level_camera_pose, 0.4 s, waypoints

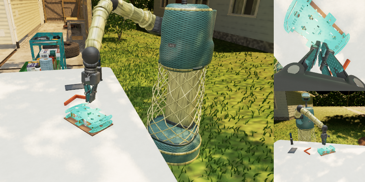R -234 481 998, -7 100 -1, -95 -6 31, 6. Base. Camera 599, 1 40 92, 100 -3 0
R442620500493600499405494531006 B500500500

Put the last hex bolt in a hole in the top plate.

R451624480496600497417498556000
